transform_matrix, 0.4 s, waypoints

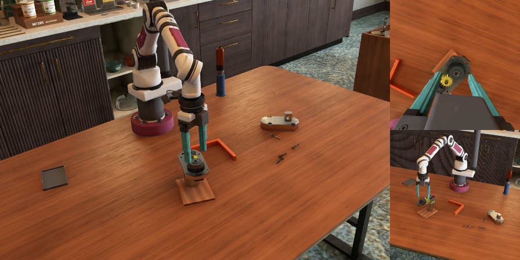R 475 -141 159, 0 1 -100, 25 -97 -1, 59. Camera 1208 -676 737, -70 52 -49, 61 79 -5
matrix: 0.969 0.248 0.001 0.475 0.248 -0.969 0.007 -0.141 0.003 -0.007 -1.000 0.159; gripper: 0.059

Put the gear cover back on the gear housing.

matrix: 0.789 0.615 -0.002 0.459 0.613 -0.787 0.069 -0.043 0.041 -0.056 -0.998 0.168; gripper: 0.050
